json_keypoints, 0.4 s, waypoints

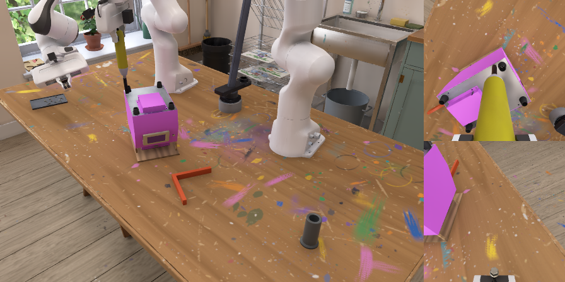R 566 -302 184, 18 83 -53, 92 -33 -22, 2. L 445 -83 389, -1 1 -100, -82 -57 0, 34. Camera 1031 974 735, -58 -61 -54, -73 69 0
{"right": {"points": [544.6, -401.8, 247.2, 555.7, -298.4, 186.3, 576.2, -305.9, 181.5]}, "left": {"points": [446.1, -84.5, 508.8, 423.1, -98.4, 388.8, 467.4, -68.0, 388.8]}}

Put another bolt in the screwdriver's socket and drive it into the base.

{"right": {"points": [532.0, -328.9, 247.1, 544.8, -212.1, 220.0, 568.9, -217.6, 218.6]}, "left": {"points": [445.2, -83.5, 504.0, 436.1, -88.1, 384.0, 452.6, -76.8, 384.0]}}
